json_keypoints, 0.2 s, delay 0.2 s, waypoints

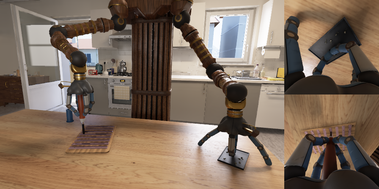R 624 -251 137, -1 1 -100, -78 62 1, 22, tips 0 -25 178, 20 -2 178, 2 16 178, -20 4 177. L 637 497 5, 3 6 -100, 92 -40 0, 0, tips 0 8 162, 126 0 172, 0 -7 162, -143 0 159. Base. Camera 1362 241 408, -96 -21 -20, -22 98 1
{"right": {"points": [624.7, -252.8, 257.1, 640.4, -264.4, 136.8, 607.7, -238.5, 137.3], "thumb": [0.0, -25.0, 177.7], "index": [19.8, -2.3, 178.3], "middle": [2.1, 16.2, 177.6], "ring": [-19.7, 3.6, 176.6]}, "left": {"points": [633.3, 490.3, 124.7, 646.2, 493.4, 5.0, 627.8, 501.4, 4.9], "thumb": [0.0, 7.8, 162.0], "index": [126.1, 0.1, 171.7], "middle": [0.4, -7.3, 162.0], "ring": [-142.6, 0.2, 159.4]}, "base": [0.0, 0.0, 0.000]}

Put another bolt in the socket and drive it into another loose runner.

{"right": {"points": [625.0, -253.5, 252.1, 634.8, -259.9, 131.9, 613.3, -242.9, 132.4], "thumb": [0.0, 5.0, 158.7], "index": [-22.1, -0.7, 147.3], "middle": [3.1, -19.8, 150.6], "ring": [16.3, -4.2, 150.6]}, "left": {"points": [634.6, 490.7, 125.8, 647.2, 493.9, 6.1, 628.8, 501.7, 6.0], "thumb": [0.0, 6.5, 161.5], "index": [126.0, 0.1, 171.8], "middle": [0.4, -4.1, 159.7], "ring": [-136.9, 0.0, 163.9]}, "base": [-0.3, -0.4, 0.001]}
